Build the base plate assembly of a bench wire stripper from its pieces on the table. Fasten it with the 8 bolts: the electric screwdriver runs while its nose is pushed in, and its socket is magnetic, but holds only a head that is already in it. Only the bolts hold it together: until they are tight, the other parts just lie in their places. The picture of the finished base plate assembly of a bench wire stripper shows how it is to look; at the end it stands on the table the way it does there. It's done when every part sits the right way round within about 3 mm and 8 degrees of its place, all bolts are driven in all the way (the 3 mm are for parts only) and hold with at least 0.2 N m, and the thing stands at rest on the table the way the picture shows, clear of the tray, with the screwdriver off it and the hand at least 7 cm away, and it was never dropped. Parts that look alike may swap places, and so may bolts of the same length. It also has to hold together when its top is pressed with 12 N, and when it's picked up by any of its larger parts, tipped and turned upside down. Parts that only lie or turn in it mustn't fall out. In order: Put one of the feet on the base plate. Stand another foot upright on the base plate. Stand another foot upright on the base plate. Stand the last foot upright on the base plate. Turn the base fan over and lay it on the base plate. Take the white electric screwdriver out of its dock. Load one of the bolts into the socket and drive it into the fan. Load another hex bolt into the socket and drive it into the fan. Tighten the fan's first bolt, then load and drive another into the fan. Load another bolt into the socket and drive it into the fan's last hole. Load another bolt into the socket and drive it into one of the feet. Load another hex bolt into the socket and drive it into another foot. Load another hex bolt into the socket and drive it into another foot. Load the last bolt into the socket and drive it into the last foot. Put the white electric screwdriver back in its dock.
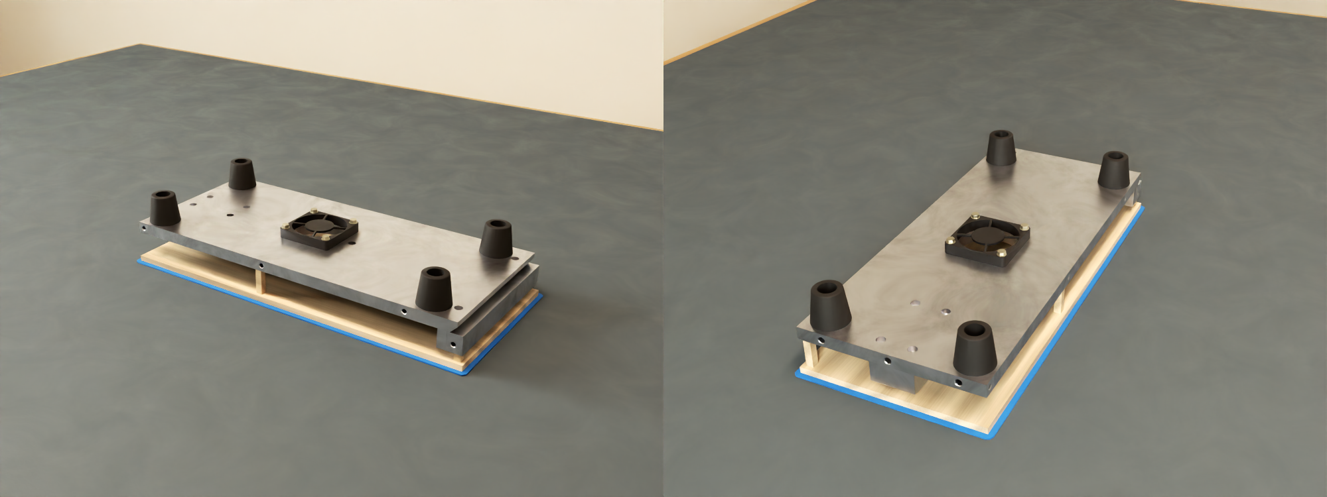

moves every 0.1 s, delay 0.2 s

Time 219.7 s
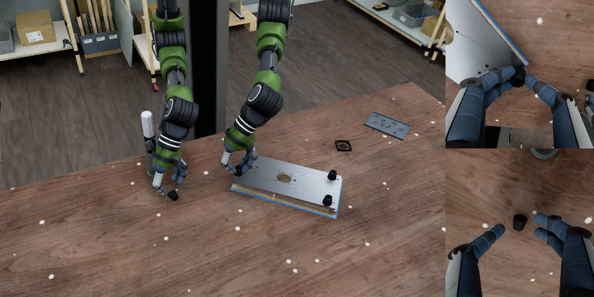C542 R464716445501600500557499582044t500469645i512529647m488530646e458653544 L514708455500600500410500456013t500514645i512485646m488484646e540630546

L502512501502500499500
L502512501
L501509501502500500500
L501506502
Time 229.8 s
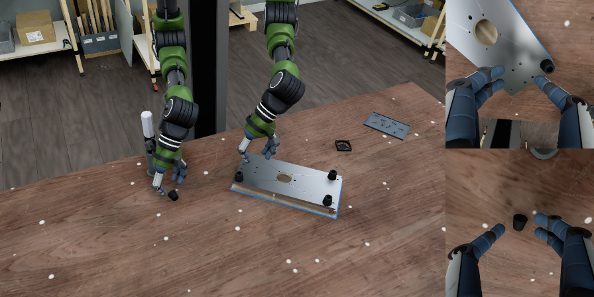C542 R464716445501600501557499582044t500469645i512529647m488530646e458653544 L530701464501600502409501458044t500531646i512470646m488470647e547638557

L561489532500502500500
L561489531500502500500
L561490531500502500500
L561491531500502500500
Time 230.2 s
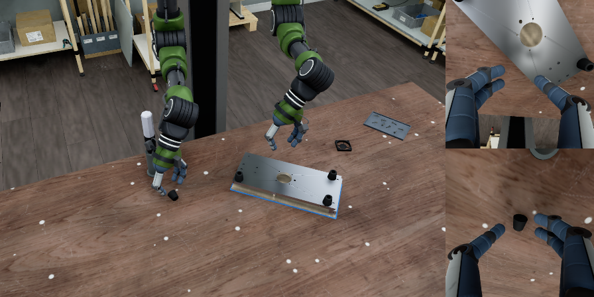C542 R464716445501600501557499582044t500469645i512529647m488530646e458653544 L553697475500600501408501460044t500531646i512470646m488470647e555644568

L560491530
L559490530500502500500
L558489530
L550491527500502499500
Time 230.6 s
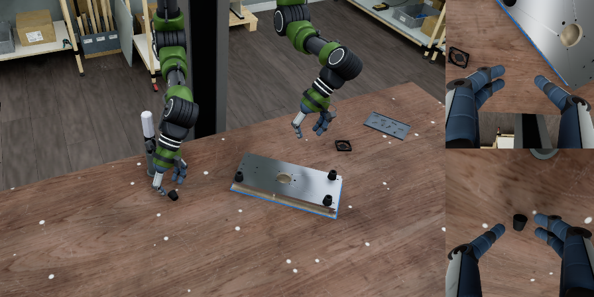C542 R464716445501600500557499582044t500469645i512529647m488530646e458653544 L573694486500600501408500462044t500531646i512470646m488470647e561646574

L540493522
L525496514
hold
L504499503500500500500
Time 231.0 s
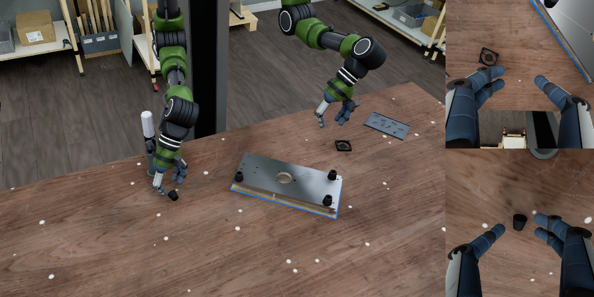C542 R464716445501600500557499582044t500469645i512529647m488530646e458653544 L589691494500600500407500464044t500531646i512470646m488470647e565646576

L500499501
hold
hold
hold
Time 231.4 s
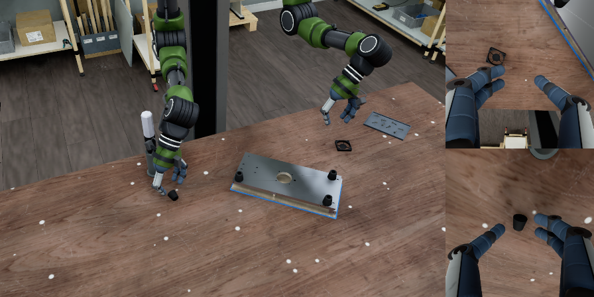C542 R464716445501600500557499582044t500469645i512529647m488530646e458653544 L591691495500600500407500464044t500531646i512470646m488470647e566646576

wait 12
R500500501
R499506501
R499514501
R499518501
R499518501
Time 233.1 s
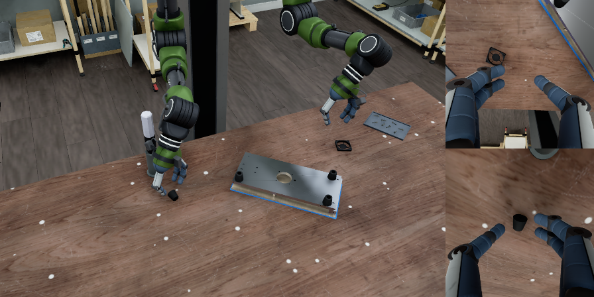C542 R464717445501600500557499582044t500469645i512529647m488530646e458653544 L591691495500600500407500464044t500531646i512470646m488470647e566646576

R499515501
R499511501
R500506501
hold
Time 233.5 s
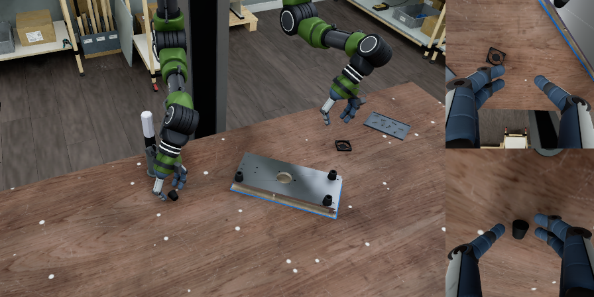C542 R464723445501600501557499582044t500469645i512529647m488530646e459653543 L591691495500600500407500464044t500531646i512470646m488470647e566646576

hold
hold
hold
hold
hold
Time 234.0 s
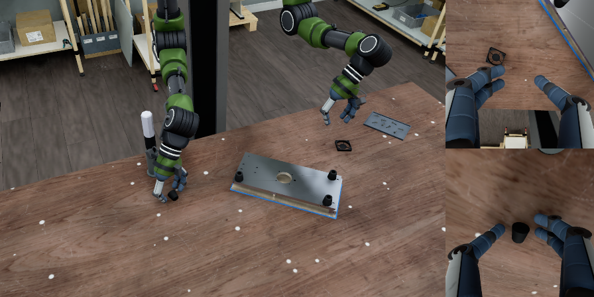C542 R464725445501600500557499582044t500469645i512529647m488530646e459653543 L591691495500600500407500464044t500531646i512470646m488470647e566646576

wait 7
Rt500505500i500494499m500495500
hold
Rt500505500i500495500
Rt500505500i500496500m500496500
Rt500505500i500496500m500496500
Rt500505500i500495500m500496500
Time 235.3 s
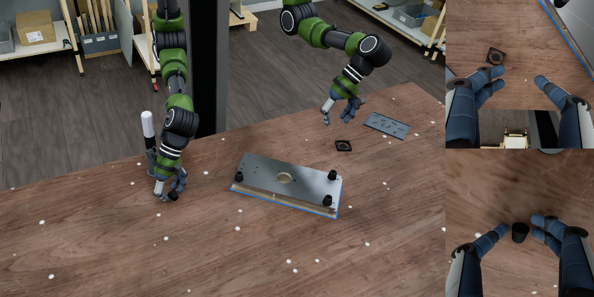C542 R464725445501600500557499582032t500475645i512523646m488525646e459653543 L591691495500600500407500464044t500531646i512470646m488470647e566646576

Rt500505500i500495500m500496500
Rt500505500i500496500m500496500
Rt500505500i500495500m500496500
Rt500499500i500495500m500501500
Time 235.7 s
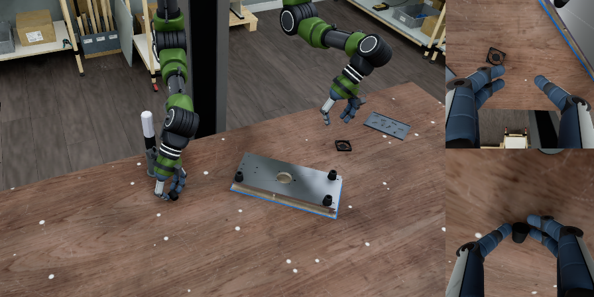C542 R464725445501600500557499582021t500481645i512518646m488520646e459653543 L591691495500600500407500464044t500531646i512470646m488470647e566646576

Rt500499500i500495500m500501500
Ri500495500
Ri500495500
Ri500495500
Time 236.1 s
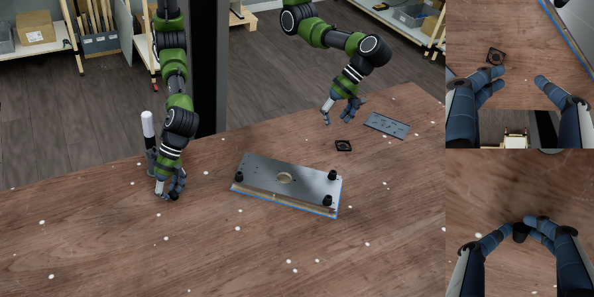C542 R464725445501600500557499582019t500481646i512512646m488521647e459653543 L591691495500600500407500464044t500531646i512470646m488470647e566646576

Ri500495500
Ri500495500
Rt500503499i500499499m500498499
Rt500507498i500497498m500494499
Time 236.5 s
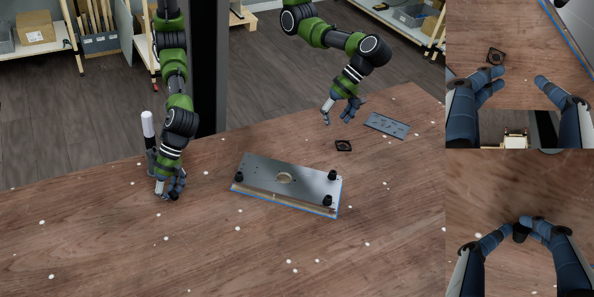C542 R464725445501600500557499582016t500481646i512507647m488521647e459653543 L591691495500600500407500464044t500531646i512470646m488470647e566646576

Rt500511496i500495497m500491498
Ri500494497m500491497
Ri500496498m500490497
Rt500507498m500489497
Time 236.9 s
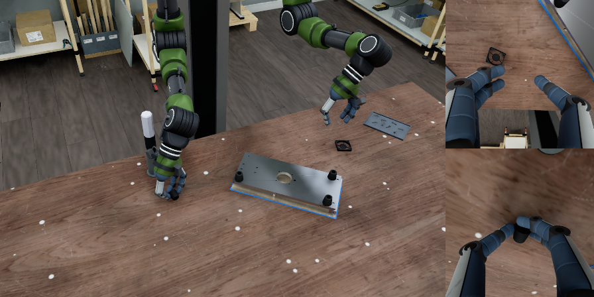C542 R464725445501600500557499582009t500485644i512502644m488521647e459653543 L591691495500600500407500464044t500531646i512470646m488470647e566646576

Ri500499500m500488496
hold
hold
hold
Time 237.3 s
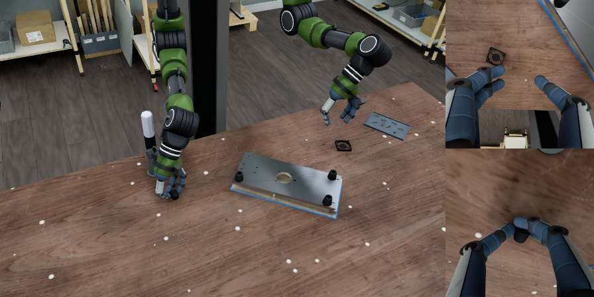C542 R464725445501600500557499582008t500485644i512500643m488521647e459653543 L591691495500600500407500464044t500531646i512470646m488470647e566646576

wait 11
Rm500487496
hold
hold
hold
hold
hold
hold
hold
hold
hold
hold
Rt500506498
R499497501 L498497500500500502500
R500488501 L489490497500501508500
R501479501 L479481494501501516500
R506472501500498498500 L468471490501501524500
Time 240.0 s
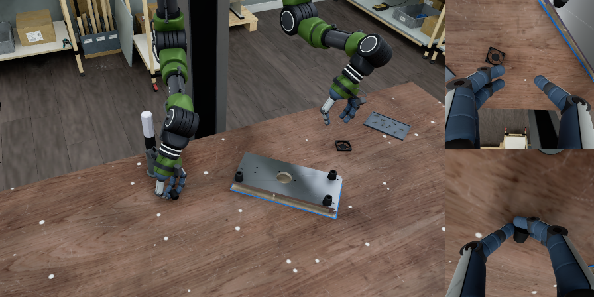C542 R464724445501600500558499582008t500485645i512500643m488521647e459653543 L590690495497600500407498464044t500531646i512470646m488470647e566646576

R514469501500497496500 L460464488501502530500
R528466501500494491500 L455460486501502533500
R541464502501491488500 L453459486501503535500
R548463504501488485500 L452458485502502535500
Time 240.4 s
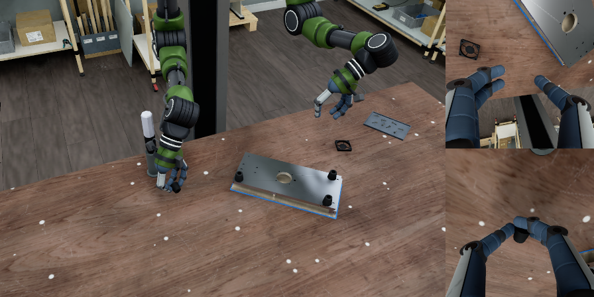C542 R467715445503600500556498583008t500485645i512500643m488521647e458653544 L580681491472596501410474465044t500531646i512470646m488470647e568644572

R550463506501487485500 L452458485502502535500
R550463510501486484500 L453458484501502535500
R550462513501485485500 L453460485501502535500
R549461516501484485500 L453460484501502535500
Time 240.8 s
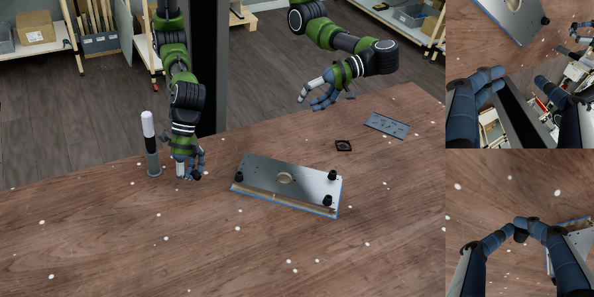C542 R485702447521598503541488590008t500485645i512500643m488521647e458653544 L561666485433575504429438467044t500531646i512470646m488470647e570640565

R547459518501483485500 L454463485501502533500
R544458521500482485500 L459473489501501525500
R543456524500482486500 L466486495501501516500
R541456527500481486500 L478496500
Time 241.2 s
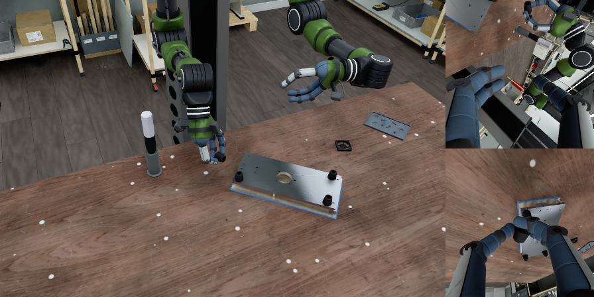C542 R501689453535593510521482596008t500485645i512500643m488521647e458653544 L545653479411545506455416468044t500531646i512470646m488470647e568638561

R540456530500480487500m500487495
R537456532499479487500
R535456534498479488500
R531457536498478488500
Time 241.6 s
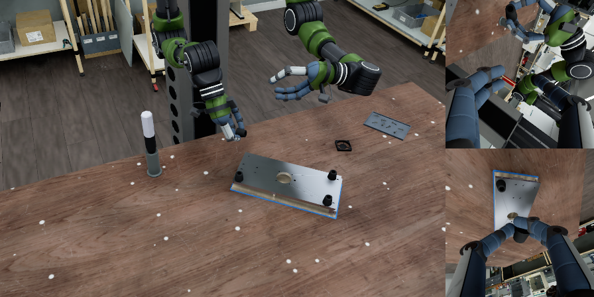C542 R515674462545587518496481598008t500485645i512500643m488520646e458653544 L539652479408539507461414468044t500531646i512470646m488470647e566639561

R526460537498479489500m500488496 L500499501
R520466532498482490500
R515475525499486492500
R509485516
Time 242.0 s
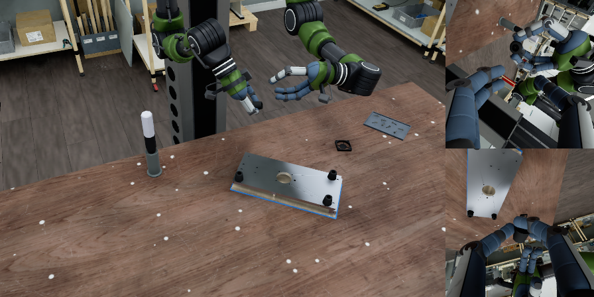C542 R524661474550582527471486595008t500485645i512500643m488520646e458653544 L539652479408539507461414468044t500531646i512470646m488470647e566639561

R504492508500496498500
hold
hold
hold
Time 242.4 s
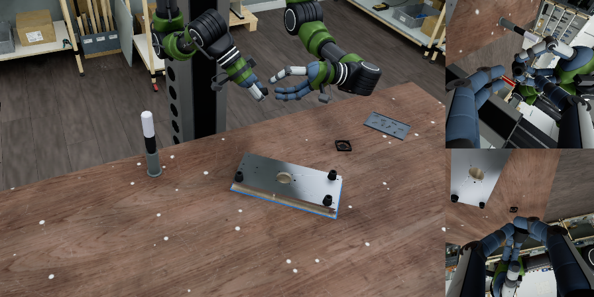C542 R526657478551580531464488592008t500485645i512500643m488520646e458653544 L539652479408539507461414468044t500531646i512470646m488470647e566639561

hold
hold
R500500501
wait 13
Rm500487496
hold
hold
hold
hold
hold
hold
Lt500499500i500501500m500501500
L495501501499499501500
L489504502t500498500
Rt500506498 L485506502499499501500t500497499i500502500m500502500
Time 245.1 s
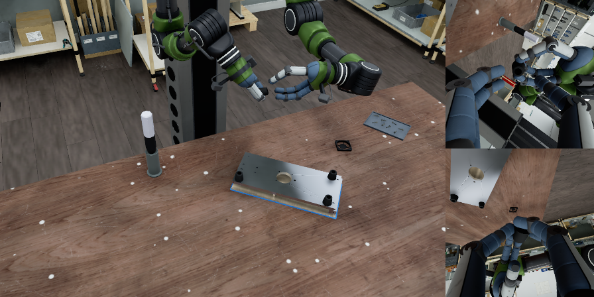C542 R526657478551580531464488592008t500485645i512500643m488520646e458653544 L539652479408539507461414468044t500531646i512470646m488470647e566639561

L484506502t500492498i500506499m500506499
L485505502t500487496i500510498m500510498
L488504502t500501500i500500501m500501500
Lt500506502i500497501m500497501
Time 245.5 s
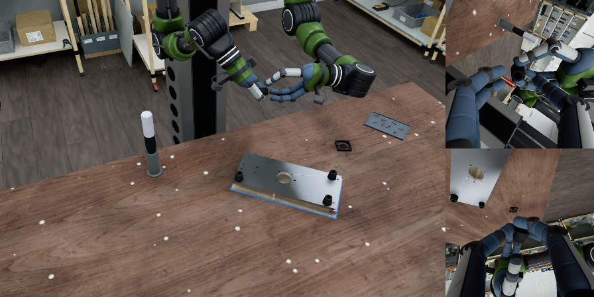C542 R526657478551580531464488592008t500484645i512500643m488520646e458653544 L535654479408538506462413468034t500525644i512474646m488474646e564640563

L496501501
hold
hold
hold
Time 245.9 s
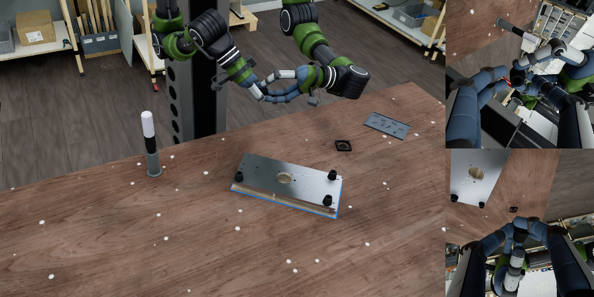C542 R526657478551580531464488592008t500484645i512500643m488520646e458653544 L532655479408538506462413468037t500528645i512473646m488473647e563641563

L500499502
hold
Rm500487495
hold
Lt500495500i500505500m500505500
Rt500507498
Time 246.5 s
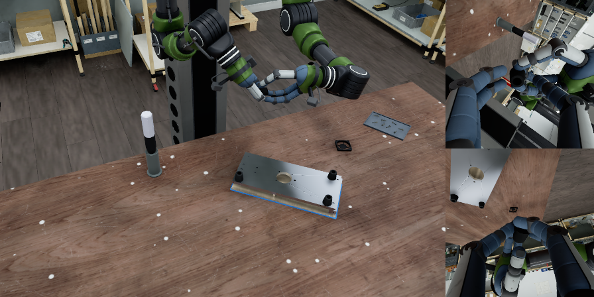C542 R526657478551580531464488592008t500484645i512500643m488520646e458653544 L532655479408538506462413468038t500528646i512473647m488473647e563641563

Rm500488496 Lt500495500i500505500m500505500
Lt500495500i500505500m500505500
Lt500495500i500505500m500505500
Lt500495500i500505500m500505500
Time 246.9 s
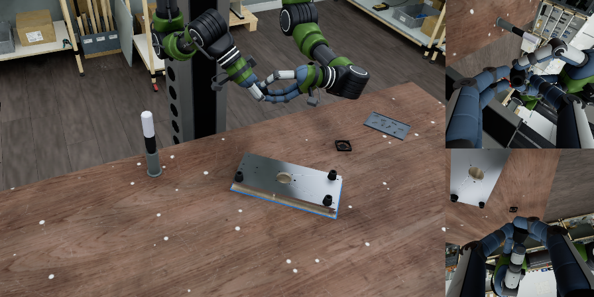C542 R526657478551580531464488592009t500484645i512500643m488519646e458653544 L532655479408538506462413468027t500522646i512479647m488479647e563641563

Lt500495500i500505500m500505500
Lt500495500i500505500m500505500
Lt500495500i500499500m500501500
Lt500498499i500502499m500502499
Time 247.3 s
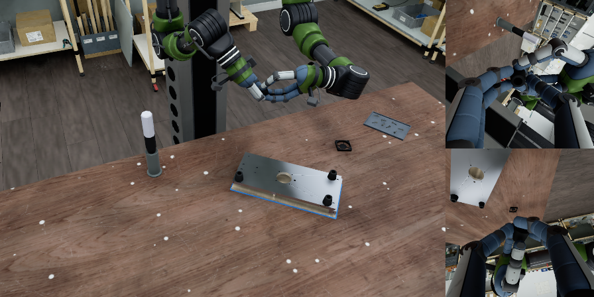C542 R526657478551580531464488592009t500484645i512500643m488519646e458653544 L532655479408538506462413468016t500517646i512483647m488483647e563641563

Lt500495497i500506498m500505498
Lt500491496i500510497m500509497
Lt500490496i500510497m500510497
hold
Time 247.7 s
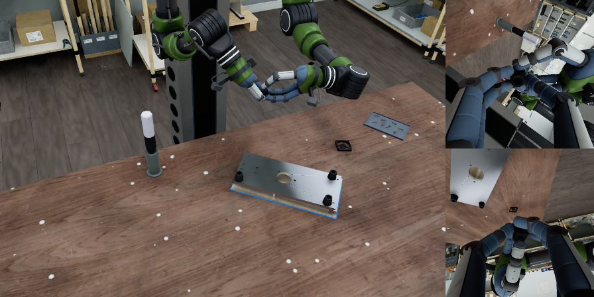C542 R526657478551580531464488592009t500484645i512500643m488519646e458653544 L532655479408538506462413468015t500515645i512483647m488484647e563641563

hold
Lm500508497
hold
hold
hold
hold
hold
hold
hold
hold
hold
Lt500491497
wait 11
Rt500504499m500494498
Rt500501500m500499500
Rt500499500i500501500m500501500
Rt500497500i500503500m500502500
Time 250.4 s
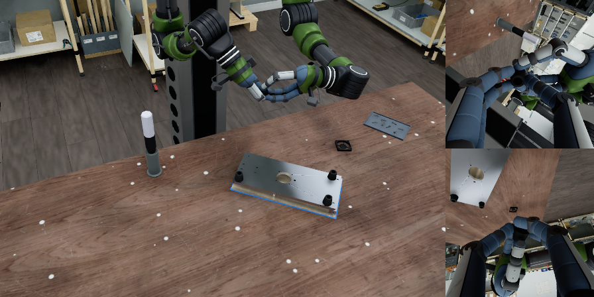C542 R526657478551580531464488592009t500483645i512500643m488520646e458653544 L532655479408538506462413468013t500515645i512484647m488485647e563641563

Rt500496500i500505501m500503500
Rt500493500i500512502m500507500
Rt500486500i500526503m500515500
Ri500525502m500512500
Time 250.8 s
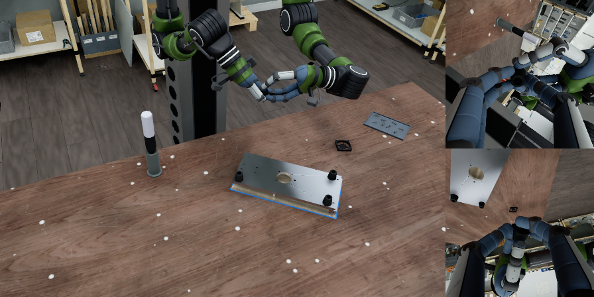C542 R526657478551580531464488592019t500479646i512505644m488524646e458653544 L532655479408538506462413468013t500515645i512484647m488485647e563641563

Ri500519501m500506500
Rm500499500
hold
hold
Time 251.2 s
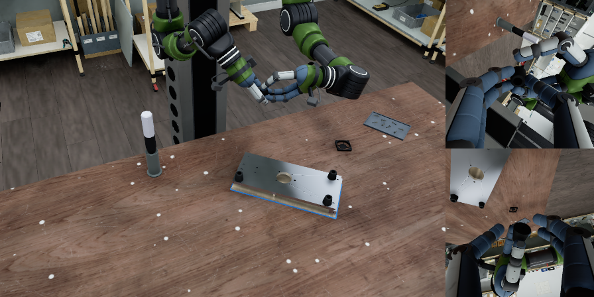C542 R526657478551580531464488592047t500467646i512529646m488534646e458653544 L532655479408538506462413468013t500515645i512484647m488485647e563641563

R497495500 L504498501
R492487496 L512494500
R486481493503502499500i500501500 L515498500499500495500
R481481491508507497500 L510512500497502487500
R478487492514513494500 L500529501496503478500t500492497
